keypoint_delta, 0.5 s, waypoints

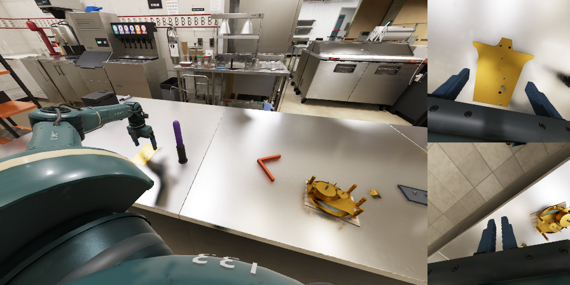R 521 262 27, 0 100 0, -79 0 61, 11. L -360 479 586, -1 100 0, 96 1 -29, 102. Base. Head 38 38. Camera 527, 0 62 79, 100 0 0

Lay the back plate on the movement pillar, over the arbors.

L498539500500500501500500501 B500500500
